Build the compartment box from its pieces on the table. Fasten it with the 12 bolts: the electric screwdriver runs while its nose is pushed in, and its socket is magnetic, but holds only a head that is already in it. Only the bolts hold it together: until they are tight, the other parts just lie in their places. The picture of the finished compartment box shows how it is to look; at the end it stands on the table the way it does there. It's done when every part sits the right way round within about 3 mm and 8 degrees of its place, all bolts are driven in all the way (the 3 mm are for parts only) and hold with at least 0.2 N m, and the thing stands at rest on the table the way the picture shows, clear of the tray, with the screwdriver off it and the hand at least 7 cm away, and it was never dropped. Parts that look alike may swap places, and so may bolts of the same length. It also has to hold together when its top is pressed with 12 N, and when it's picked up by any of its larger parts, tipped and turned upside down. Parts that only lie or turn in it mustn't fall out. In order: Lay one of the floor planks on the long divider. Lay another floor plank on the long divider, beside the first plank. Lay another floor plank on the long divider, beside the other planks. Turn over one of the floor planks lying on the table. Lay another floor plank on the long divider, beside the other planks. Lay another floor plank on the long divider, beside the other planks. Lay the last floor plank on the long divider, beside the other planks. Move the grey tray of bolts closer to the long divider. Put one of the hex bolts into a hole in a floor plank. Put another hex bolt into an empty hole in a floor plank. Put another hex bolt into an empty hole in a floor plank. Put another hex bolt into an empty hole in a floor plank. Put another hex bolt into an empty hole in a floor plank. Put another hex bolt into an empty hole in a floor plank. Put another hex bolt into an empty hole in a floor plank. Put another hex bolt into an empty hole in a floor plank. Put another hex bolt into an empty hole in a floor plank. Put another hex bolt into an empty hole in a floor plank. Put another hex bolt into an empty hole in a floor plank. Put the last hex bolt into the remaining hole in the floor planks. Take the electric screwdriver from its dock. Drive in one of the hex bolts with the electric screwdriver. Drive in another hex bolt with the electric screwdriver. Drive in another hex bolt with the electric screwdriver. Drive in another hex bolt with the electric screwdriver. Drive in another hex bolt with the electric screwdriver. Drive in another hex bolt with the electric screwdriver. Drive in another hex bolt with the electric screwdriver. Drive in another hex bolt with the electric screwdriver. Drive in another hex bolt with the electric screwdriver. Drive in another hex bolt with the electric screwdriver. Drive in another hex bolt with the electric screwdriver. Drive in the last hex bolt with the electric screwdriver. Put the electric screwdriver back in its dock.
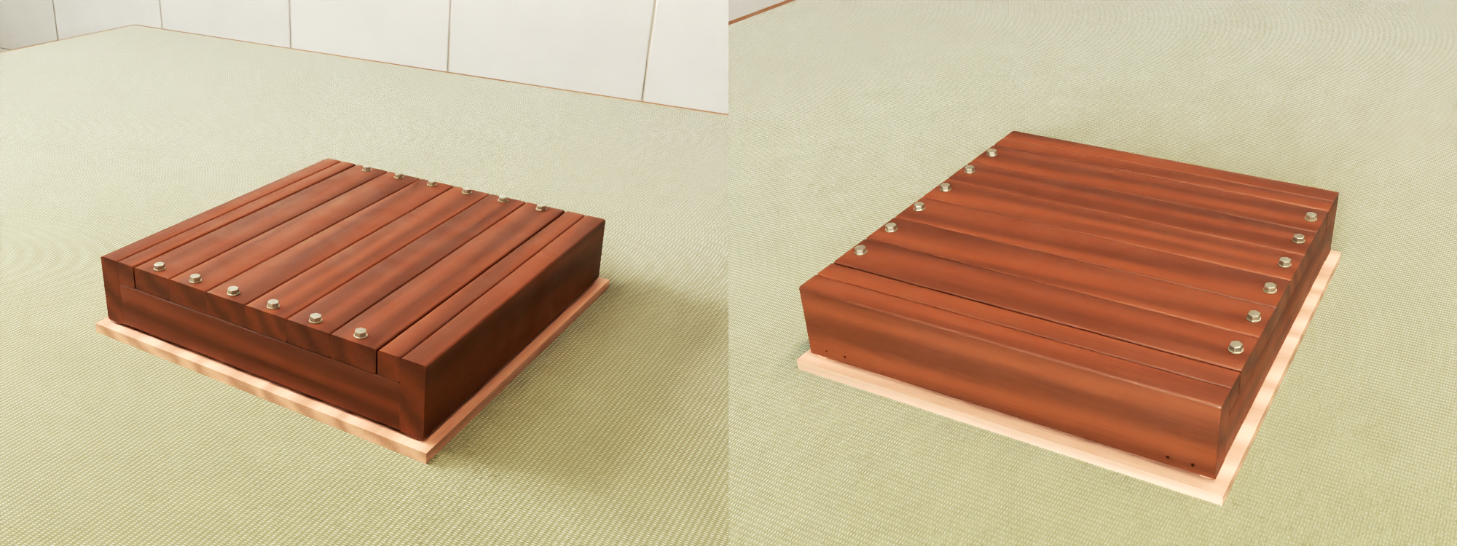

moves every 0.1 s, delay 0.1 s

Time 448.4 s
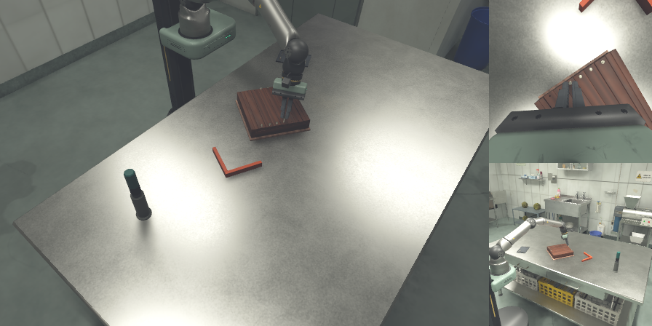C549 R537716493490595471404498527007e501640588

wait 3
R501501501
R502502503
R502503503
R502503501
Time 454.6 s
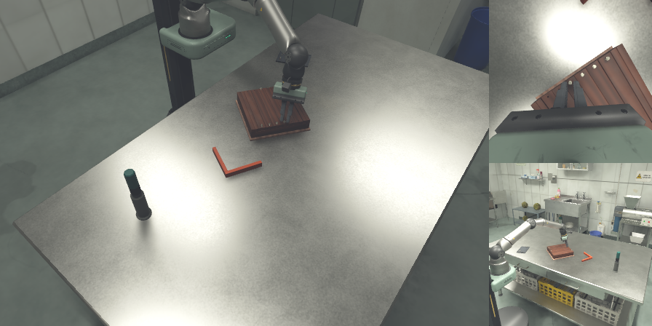C549 R538721494490595471404498527012e502641588

hold
hold
hold
hold
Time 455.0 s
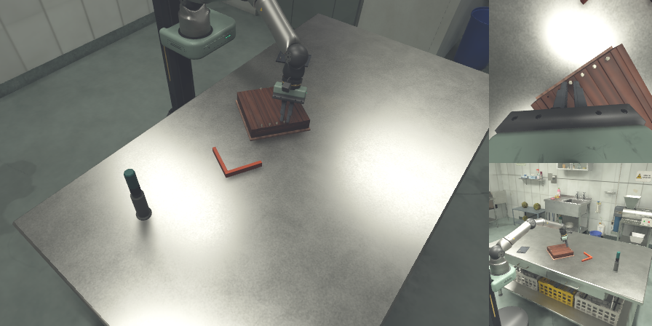C549 R538721494490595471404498527012e502641588

R500498501
R501491505502500499500
R502485512504500498500
R503485527508501496500
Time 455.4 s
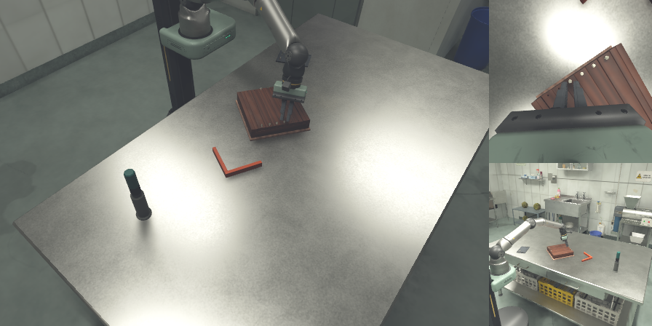C549 R538719495490596472404498527012e502640589

R505489543512501495500
R505490551514501494500
R504492553515502494500
R504493554515502494500
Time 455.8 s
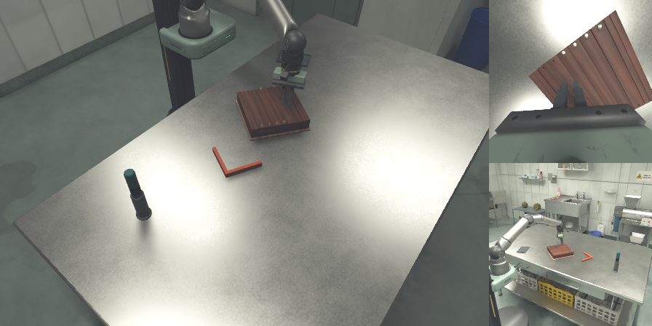C549 R540714512497599487404501528012e498628594

R505495554515502494500
R504495554516502494500
R504496554516502494500
R504497554516501494500
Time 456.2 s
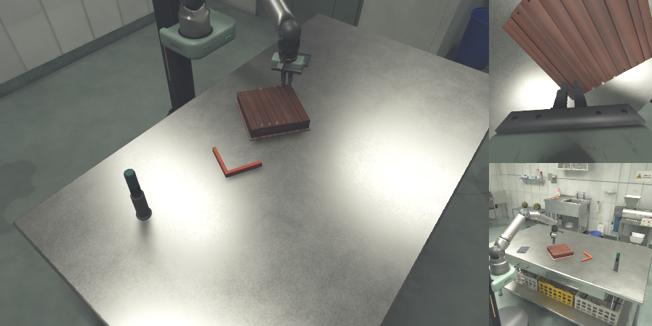C549 R541711535506599510405503531012e493617600

R504498555516501494500
R504499554516502495500
R504500554516502495500
R504504553516501494500
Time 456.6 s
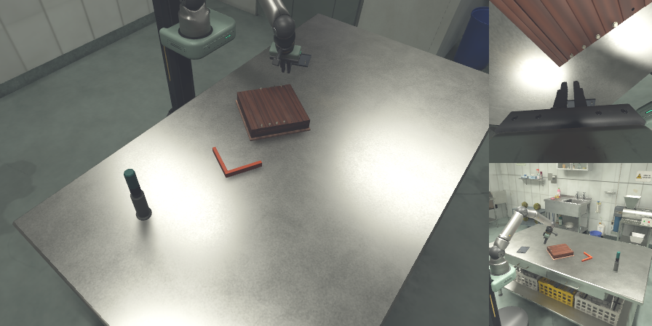C549 R543710559515594532406504534012e488610604

R503507552517501494500
R504511551517502495500e500501499
R504515550516502495500
R504519549516501495500
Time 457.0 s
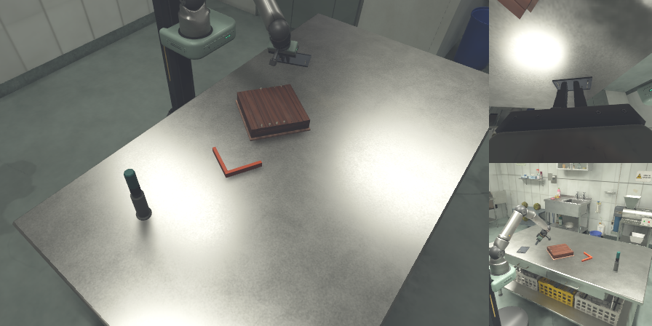C549 R545713582524582553407503537012e486608605

R504522546516501495500
R504523544515501495500
R503520541514501495500
R502515532511501497500
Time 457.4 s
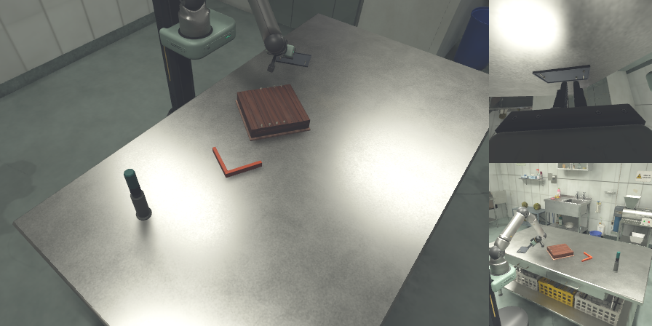C549 R547722603530565569408501539012e488613601

R501510521508501498500
R500505511
hold
hold
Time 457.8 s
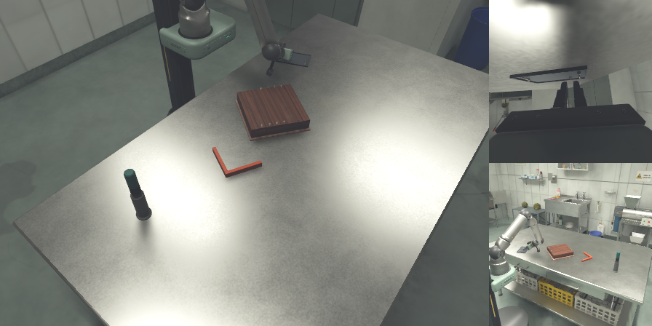C549 R547727614534555576409499541012e490617597

hold
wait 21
R503501505503499499500
R507503515509499496500
R510505520512499495500
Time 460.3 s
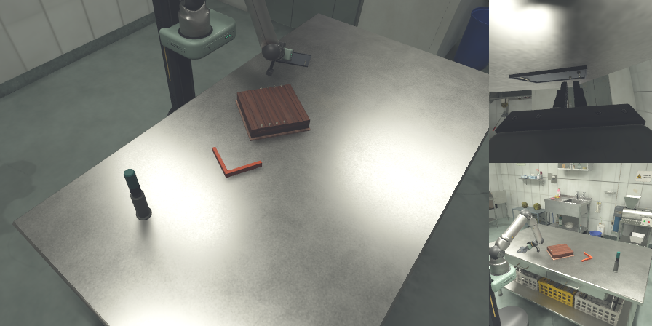C549 R548727615533554578408499540012e490618596

R508505518510499496500
R505507512505499497500
R503508507
R502507503501500500500
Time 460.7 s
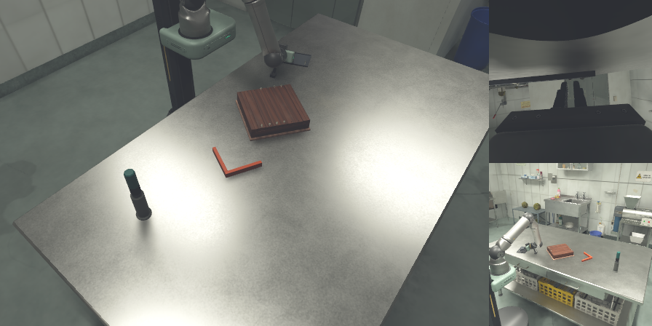C549 R551729622535540585408499538012e493626591

hold
hold
hold
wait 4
R500501500500500500496
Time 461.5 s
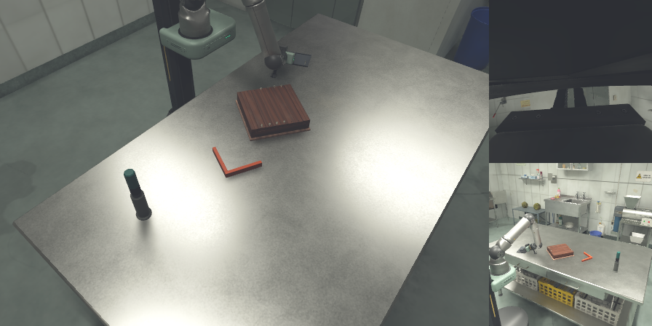C549 R552731623535539585408499538012e494628591

hold
R500501500500500500497
hold
hold
